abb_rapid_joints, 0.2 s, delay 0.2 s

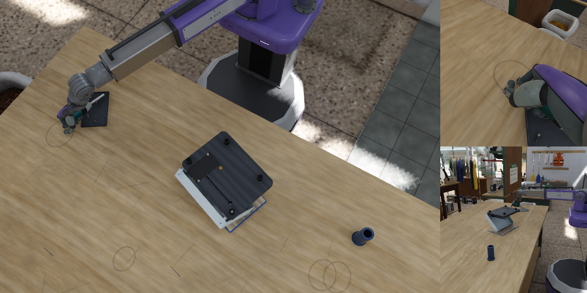R joints 23 85 220 -8 -56 69, 795 -313 21, 35 34 -87, 19 -94 -29, 0, tips 36 65 102, 18 32 74, 6 29 74, -8 26 68, -20 27 70. Torso joints 545. Base. Camera 1023 477 1300, -33 -22 -92, -53 85 -2
MoveAbsJ [23.5,85.0,219.6,-7.7,-56.2,68.6], vmax, fine, tool0;
g_MoveTo 0.0;
Set_thumb [35.8,65.2,101.9];
Set_index [18.3,31.9,74.1];
Set_middle [5.8,28.8,74.0];
Set_ring [-8.4,26.0,68.2];
Set_little [-19.6,27.2,69.7];
Set_torso [545.0];
Set_base [0.0,0.0,0.0];

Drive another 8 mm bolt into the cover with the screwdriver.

MoveAbsJ [23.3,85.3,224.8,-7.9,-56.9,68.7], vmax, fine, tool0;
Set_thumb [34.5,67.3,99.9];
Set_index [18.6,31.4,73.3];
Set_middle [6.0,28.8,73.8];
Set_ring [-8.4,28.0,56.2];
Set_little [-17.1,26.6,49.9];
Set_base [0.1,0.0,0.0];
